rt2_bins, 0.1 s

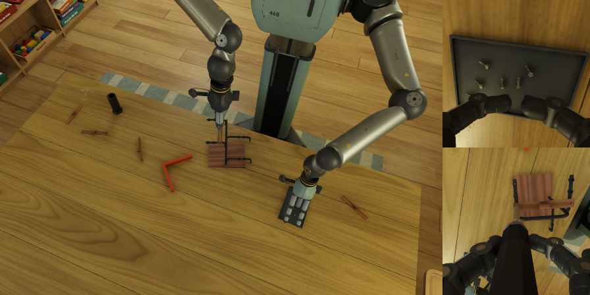R 513 -114 323, 1 -2 -100, -94 -35 0, 21, tips 0 -21 144, 23 77 145, 0 18 145, -23 78 145. L 570 229 35, 12 -1 -99, -99 3 -13, 8, tips 0 14 129, 23 -103 129, 0 -12 131, -23 -99 132. Base. Camera 1101 117 1143, -50 -19 -85, -36 93 0

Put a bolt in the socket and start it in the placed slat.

0 128 128 127 128 128 128 242 128 128 128 128 128 128 128 128 128 128 128 128 128 128 128 128 128 128 239 128 128 128 128 128 128 128 128 128 128 128 128 128 128 128
